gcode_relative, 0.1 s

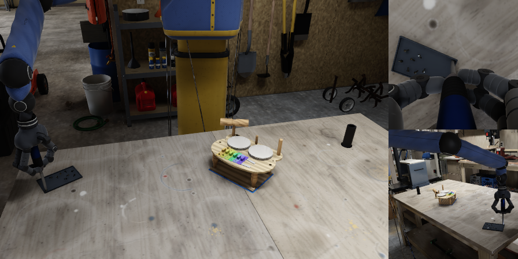R 853 -574 106, 0 -4 -100, 89 -46 2, 12, tips 0 -20 158, 15 15 159, -15 14 159. Base. Camera 1749 16 793, -87 -3 -50, -4 100 0

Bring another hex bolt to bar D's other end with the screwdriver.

G91 G1 X-2.0 Y0.7 Z1.5 A-0.2 B0.0 C-4.7 S0.3
